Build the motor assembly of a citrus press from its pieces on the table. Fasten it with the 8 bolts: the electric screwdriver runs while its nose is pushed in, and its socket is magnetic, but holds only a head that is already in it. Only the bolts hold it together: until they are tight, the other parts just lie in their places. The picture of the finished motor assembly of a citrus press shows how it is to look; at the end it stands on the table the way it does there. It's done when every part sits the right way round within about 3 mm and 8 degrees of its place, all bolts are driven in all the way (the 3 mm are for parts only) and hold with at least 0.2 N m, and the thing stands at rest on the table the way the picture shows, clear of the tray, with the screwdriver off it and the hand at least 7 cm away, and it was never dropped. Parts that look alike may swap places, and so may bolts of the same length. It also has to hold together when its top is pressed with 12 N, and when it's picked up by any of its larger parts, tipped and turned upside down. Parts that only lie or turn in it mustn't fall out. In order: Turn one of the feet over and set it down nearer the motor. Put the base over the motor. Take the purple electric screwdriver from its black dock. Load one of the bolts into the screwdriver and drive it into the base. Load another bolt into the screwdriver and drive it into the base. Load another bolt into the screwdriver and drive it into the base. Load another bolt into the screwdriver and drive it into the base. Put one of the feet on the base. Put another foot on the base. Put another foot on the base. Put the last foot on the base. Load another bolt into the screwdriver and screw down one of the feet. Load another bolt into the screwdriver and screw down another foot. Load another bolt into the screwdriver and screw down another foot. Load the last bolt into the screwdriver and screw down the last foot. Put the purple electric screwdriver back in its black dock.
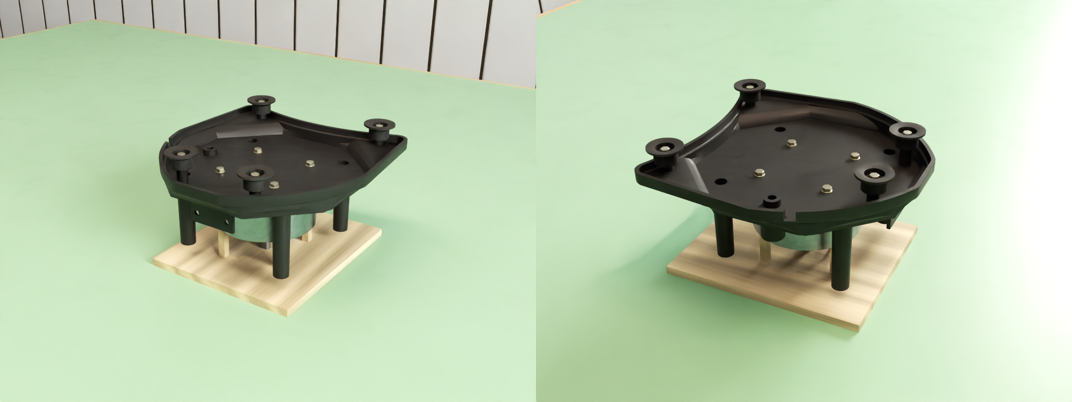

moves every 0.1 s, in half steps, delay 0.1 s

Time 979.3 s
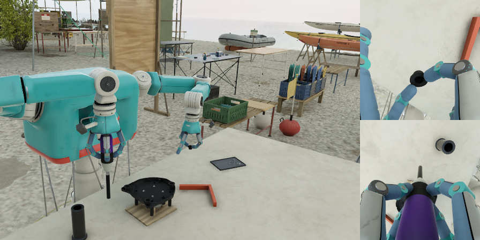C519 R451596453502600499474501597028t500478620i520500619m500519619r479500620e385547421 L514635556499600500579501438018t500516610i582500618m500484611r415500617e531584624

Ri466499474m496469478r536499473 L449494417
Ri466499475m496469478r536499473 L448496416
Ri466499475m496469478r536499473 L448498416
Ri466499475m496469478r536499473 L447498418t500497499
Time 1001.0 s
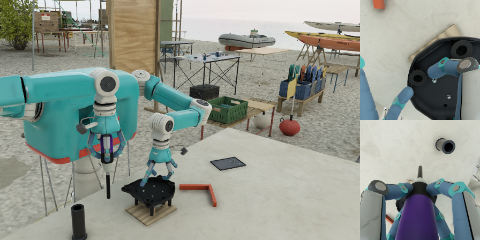C519 R451596453502600499474501597028t500478620i520500619m500519619r479500620e385547421 L486642508499600500579501438032t500523611i596500608m500477611r407500612e524595570

Ri466499474m496469478r536499473 L535464533500484500500
Ri466499474m496469478r536499473 L555476550500474500500
Ri466499474m496469478r536499473 L565494561500468500500t500499501m500501500
Ri466499474m496469478r536499472 L569506566502466499500t500498500m500503499
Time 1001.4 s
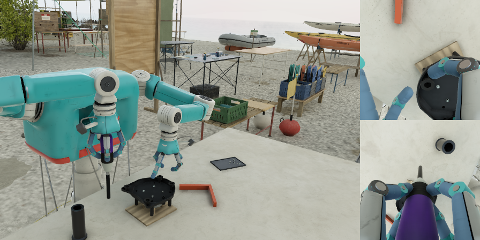C519 R451596453502600499474501597028t500478620i520500619m500519619r479500620e385547421 L499638519499600500590501456031t500522611i596500608m500478611r407500612e529593582

Ri466499474m496469478r536499472 L573508567502468499500t500497499i496500504m500505498r499500499
Ri466499474m496469478r536499473 L576510568500468500500t500497498i495500504r501500501
Ri466499474m496469478r536499473 L574510569500466500500t500497499i495500504m500504498r502500502
Ri466499474m496469478r536499473 L573512567500466500500i495500504r502500501
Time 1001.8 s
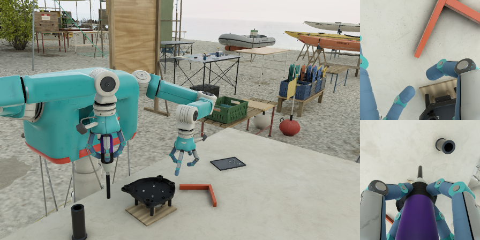C519 R451596453502600499474501597028t500478620i520500619m500519619r479500620e385547421 L513641532499600500597501476024t500519610i592500612m500482610r409500613e533593601

Ri466499474m496469478r536499472 L573510565500468500500i495500504r502500501
Ri466499474m496469478r536499472 L573510565500468500500t500499500i495500504m500501500r501500501
Ri466499474m496469478r536499473 L573508567500466500500t500499500m500502500r504500503
Ri466499474m496469478r536499473 L573510567500466500500t500498500i499500501
